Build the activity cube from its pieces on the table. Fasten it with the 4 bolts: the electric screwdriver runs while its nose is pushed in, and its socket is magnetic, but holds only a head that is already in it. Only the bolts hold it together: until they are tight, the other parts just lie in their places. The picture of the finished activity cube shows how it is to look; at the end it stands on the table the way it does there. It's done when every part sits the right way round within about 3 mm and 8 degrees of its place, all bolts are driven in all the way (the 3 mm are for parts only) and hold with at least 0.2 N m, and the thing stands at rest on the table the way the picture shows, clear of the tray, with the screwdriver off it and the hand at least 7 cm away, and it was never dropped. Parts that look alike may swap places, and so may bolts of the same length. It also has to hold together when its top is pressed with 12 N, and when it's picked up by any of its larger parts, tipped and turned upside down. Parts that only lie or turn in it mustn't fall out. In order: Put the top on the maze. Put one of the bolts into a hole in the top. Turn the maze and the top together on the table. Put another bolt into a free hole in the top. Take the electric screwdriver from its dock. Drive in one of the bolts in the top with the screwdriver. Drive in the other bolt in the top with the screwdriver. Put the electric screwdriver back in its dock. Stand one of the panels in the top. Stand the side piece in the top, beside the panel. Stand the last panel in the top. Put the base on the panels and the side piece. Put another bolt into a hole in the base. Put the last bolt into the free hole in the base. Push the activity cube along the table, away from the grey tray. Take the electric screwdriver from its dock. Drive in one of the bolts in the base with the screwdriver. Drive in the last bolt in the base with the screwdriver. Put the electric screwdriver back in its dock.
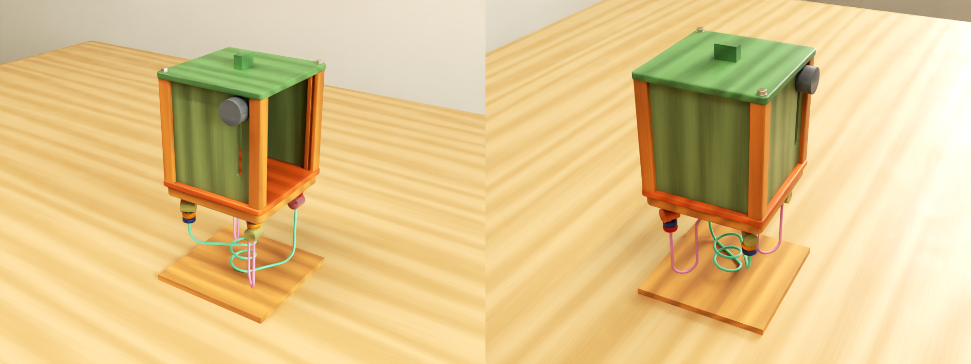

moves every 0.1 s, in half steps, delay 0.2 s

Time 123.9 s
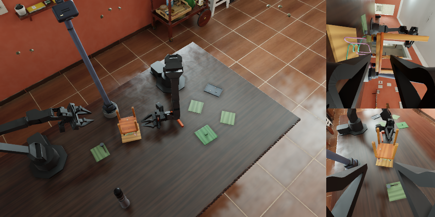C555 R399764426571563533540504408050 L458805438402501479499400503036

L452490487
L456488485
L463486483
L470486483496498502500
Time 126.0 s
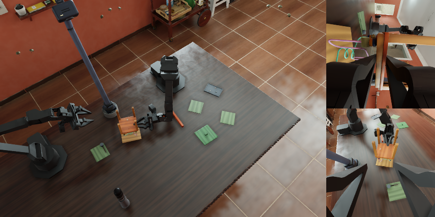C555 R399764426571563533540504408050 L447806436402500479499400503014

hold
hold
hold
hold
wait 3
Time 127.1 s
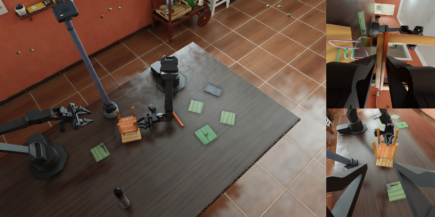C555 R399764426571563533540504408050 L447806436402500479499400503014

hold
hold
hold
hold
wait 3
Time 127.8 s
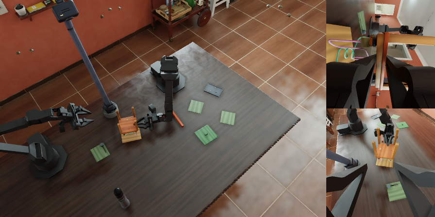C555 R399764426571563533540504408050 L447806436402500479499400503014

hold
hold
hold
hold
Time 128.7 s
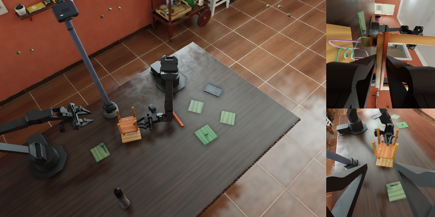C555 R399764426571563533540504408050 L447806436402500479499400503014

hold
hold
hold
hold
hold
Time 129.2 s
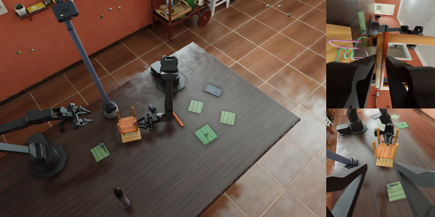C555 R399764426571563533540504408050 L447806436402500479499400503014

hold
hold
hold
hold
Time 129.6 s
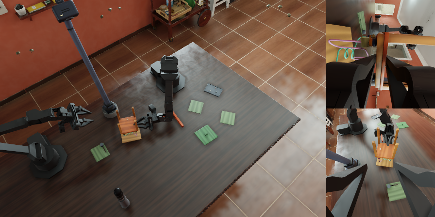C555 R399764426571563533540504408050 L447806436402500479499400503014

hold
hold
hold
hold
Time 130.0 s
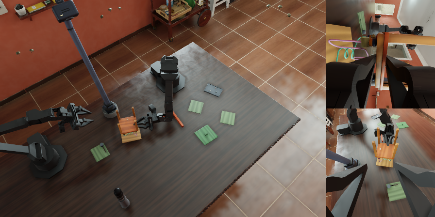C555 R399764426571563533540504408050 L447806436402500479499400503014

hold
hold
hold
hold
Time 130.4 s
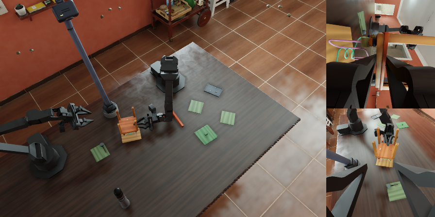C555 R399764426571563533540504408050 L447806436402500479499400503014

hold
hold
hold
hold
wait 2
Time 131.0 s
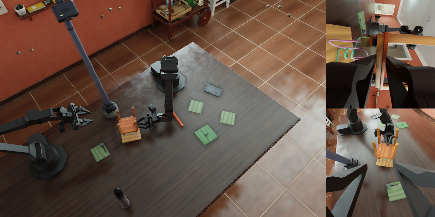C555 R399764426571563533540504408050 L447806436402500479499400503014

hold
hold
hold
hold
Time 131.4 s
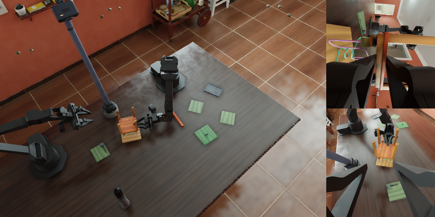C555 R399764426571563533540504408050 L447806436402500479499400503014

hold
hold
hold
hold
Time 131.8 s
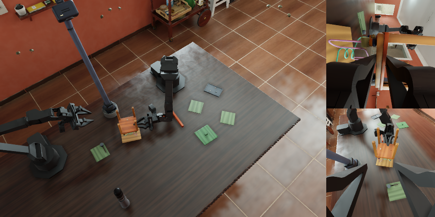C555 R399764426571563533540504408050 L447806436402500479499400503014

hold
hold
hold
hold
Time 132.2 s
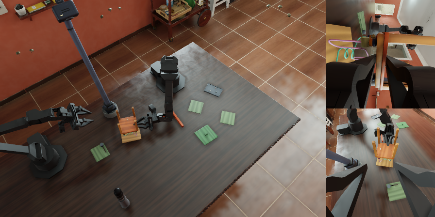C555 R399764426571563533540504408050 L447806436402500479499400503014

hold
hold
hold
hold
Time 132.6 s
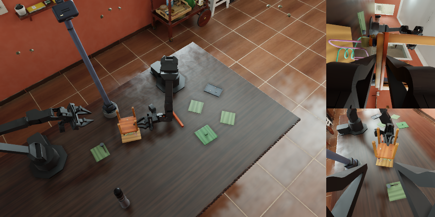C555 R399764426571563533540504408050 L447806436402500479499400503014

hold
hold
hold
hold
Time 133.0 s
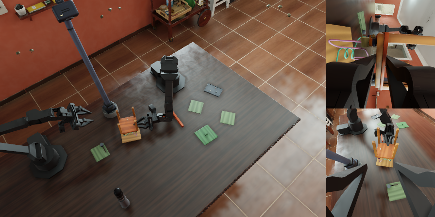C555 R399764426571563533540504408050 L447806436402500479499400503014

hold
hold
hold
hold
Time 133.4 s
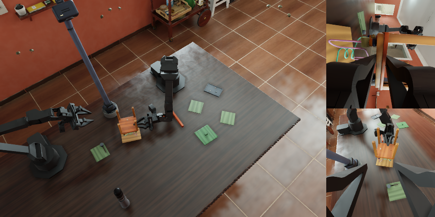C555 R399764426571563533540504408050 L447806436402500479499400503014

hold
L499486494
L501470493494500501500
L503448493492498501500
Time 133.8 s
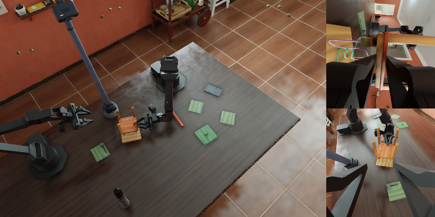C555 R399764426571563533540504408050 L447806436402500479499400503014

L497430495
L486414502491494505500
L478418508489486507500
L472432513490478510500
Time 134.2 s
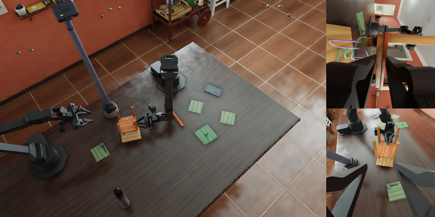C555 R399764426571563533540504408050 L447801435402501478498400503014

L472446516491472508500
L479456514492466507500
L484460513492464507500
L486462512492464507500
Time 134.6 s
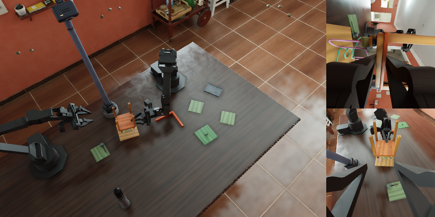C555 R399764426571563533540504408050 L443797437406498466501400504014

L484460510491464508500
L481458508490464510500
L479454506490464510500
L478450505490464512500
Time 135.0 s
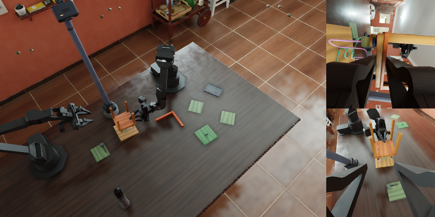C555 R399764426571563533540504408050 L441795439413496450501400505014

L478448505489464514500
L479448504489464514500
L483452505489464514500
L489456507492464514500
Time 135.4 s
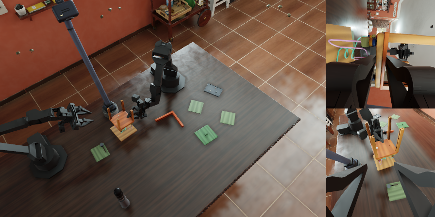C555 R399764426571563533540504408050 L438793440425492435503400508014

L497462510494462511500
L503464515495462509500
L509470520498462506500
L514478521501462506500
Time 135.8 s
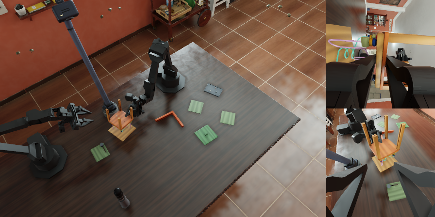C555 R399764426571563533540504408050 L436791441439489421505401510014

L517484524502462504500
L518488525503462503500
L517492524502462501500
L516494521502462501500
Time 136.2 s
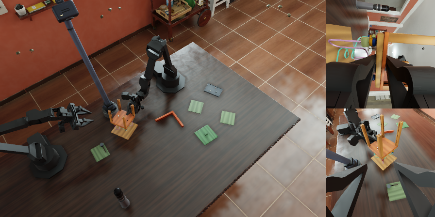C555 R399764426571563533540504408050 L438793444457493410502400507014

L515494520500462503500
L512492517500462503500
L506490515497460503500
L503486515497460503500
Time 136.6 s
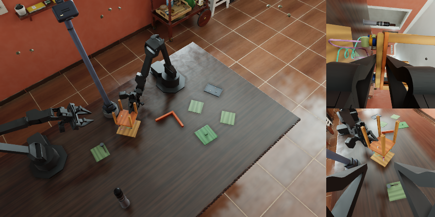C555 R399764426571563533540504408050 L441795448478497402498400503014

L502488517497460503500
L502492520499462504500
L503502518499466504500
L506514515501470506500
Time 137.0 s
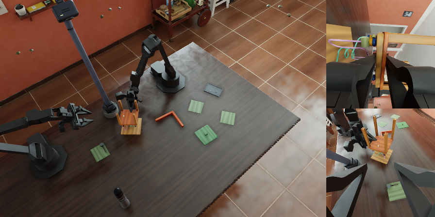C555 R399764426571563533540504408050 L442796451500498400497400502014

L505520507499480504500
L502518501
L497508497
hold
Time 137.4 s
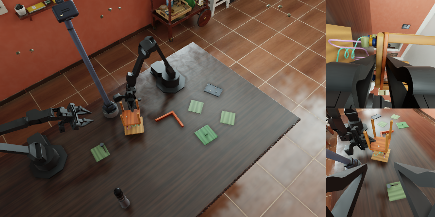C555 R399764426571563533540504408050 L444801453512500401497400499014

hold
hold
hold
hold
hold
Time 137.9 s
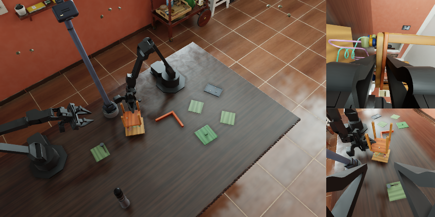C555 R399764426571563533540504408050 L444803453513500401497400499014

hold
hold
hold
L494484498
hold
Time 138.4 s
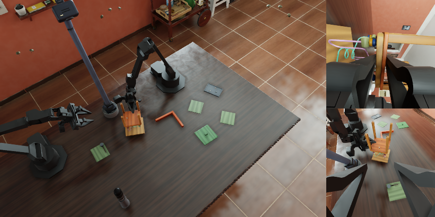C555 R399764426571563533540504408050 L444803453513500401497400499014

hold
hold
hold
hold
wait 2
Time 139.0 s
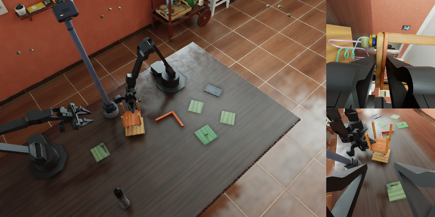C555 R399764426571563533540504408050 L444803453513500401497400499014

hold
L491490498
L491496498
L491498498
L491498498
L490496497
L490496497
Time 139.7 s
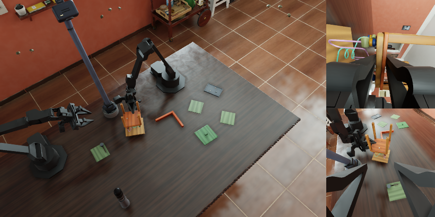C555 R399764426571563533540504408050 L444804453513500401497400499014

hold
hold
L490494500
hold
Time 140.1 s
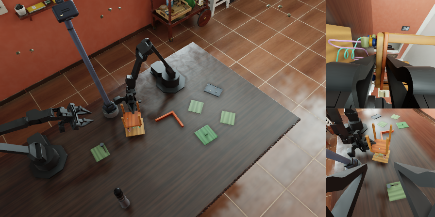C555 R399764426571563533540504408050 L444805453514499401497400500014

hold
hold
hold
hold
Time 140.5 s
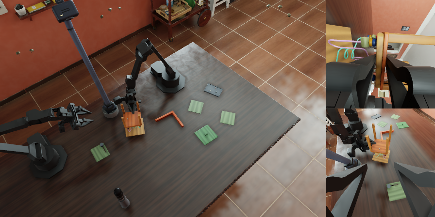C555 R399764426571563533540504408050 L444805453514499401497400500014

hold
L490494500497502503522
hold
hold
hold
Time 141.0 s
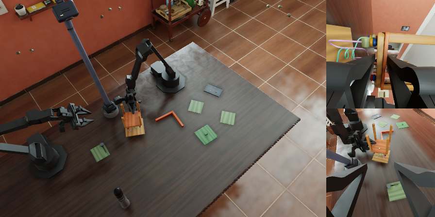C555 R399764426571563533540504408050 L444805453514499401497400500029

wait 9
L488488506
L482484522499504504500
L477482541
L475482560
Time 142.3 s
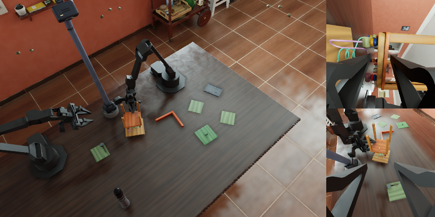C555 R399764426571563533540504408050 L444805453514499401497400500036

L484480561496502505500
L497482549496498505500
L506482531
L509482515498496506500
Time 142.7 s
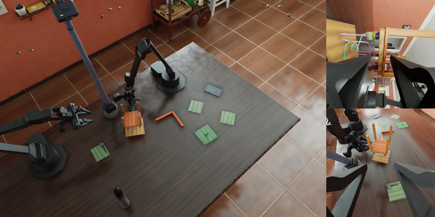C555 R399764426571563533540504408050 L441806460512500401497400499036

hold
hold
hold
hold
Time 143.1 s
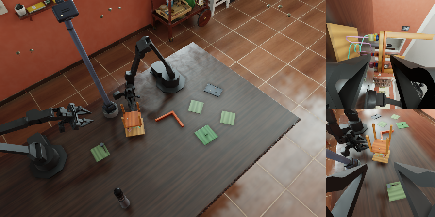C555 R399764426571563533540504408050 L442806463514500401497400499036

hold
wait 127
L497482503498500506503
L502476504499500504500
L511464506503502503489
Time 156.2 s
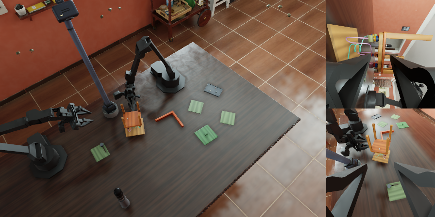C555 R399764426571563533540504408050 L442805464514500401498400499039

L525438507507502503500
L542416505512502504485
L564400503518502507500
L584404501523504506500
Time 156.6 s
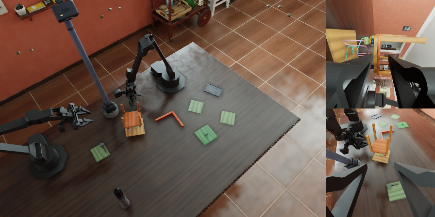C555 R399764426571563533540504408050 L445799464513504401497400495021

L599430498531504507500
L601460496538506507500
L602488492541508510500
L602502485540510511503
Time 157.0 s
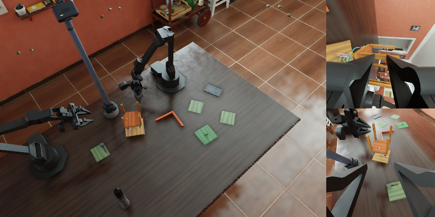C555 R399764426571563533540504408050 L457788465511517402498402482021

L603506470532510511500
L603506455525510507500
L603504442519508502496
L607504437516508500500
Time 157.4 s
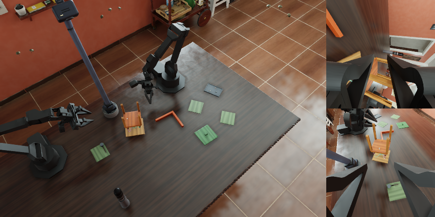C555 R399764426571563533540504408050 L475790461505540409500409460024

L611506445513508497500
L614508458514508496500
L617510476514510496500
L618510490515510497500
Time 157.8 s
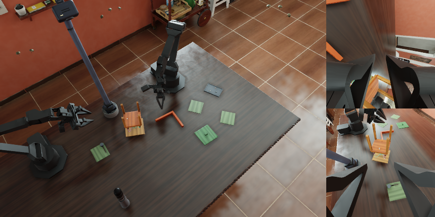C555 R399764426571563533540504408050 L493793452503550413497414450020

L622514508518510499500
L623518522520512501500
L620516540523514500500
L617512553524516502500
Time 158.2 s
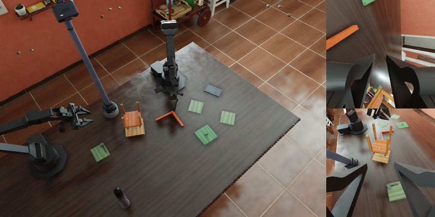C555 R399764426571563533540504408050 L512798453499560420494420440020

L611508566526518506500
L605508577529522508500
L599508585532526511500
L595508587534528512500
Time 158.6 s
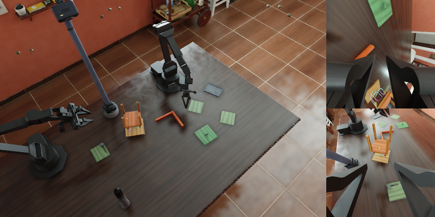C555 R399764426571563533540504408050 L530802464490571431491430429020

L595510587537528512500
L596512582540528511500
L599514577542526508500
L603516576543526507500
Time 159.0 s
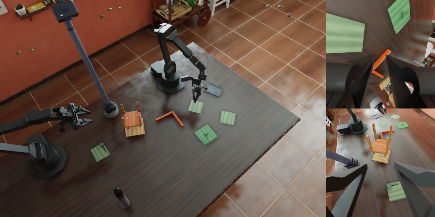C555 R399764426571563533540504408050 L544805478475582449485445418020

L608518579545522505500
L613520583546520506500
L615522590547516505500
L616522596547514505500
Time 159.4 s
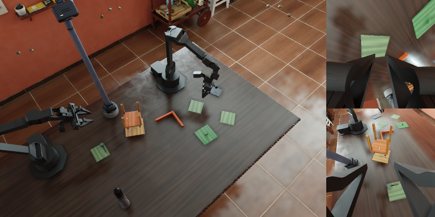C555 R399764426571563533540504408050 L559809490465590475476465409020

L612518600547510505500
L606518598546508506500
L590524583539506506500
L569534564529504503500
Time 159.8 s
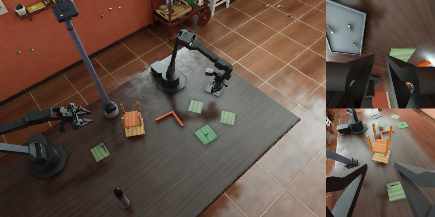C555 R399764426571563533540504408050 L573813503460592499470486406020

L542538537517502501500
L522534518510502500500
L512520504
L510506500
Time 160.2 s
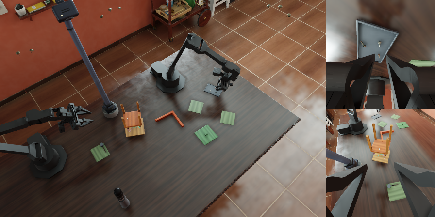C555 R399764426571563533540504408050 L582820513456589515467500405020

L508498499
hold
hold
hold
hold
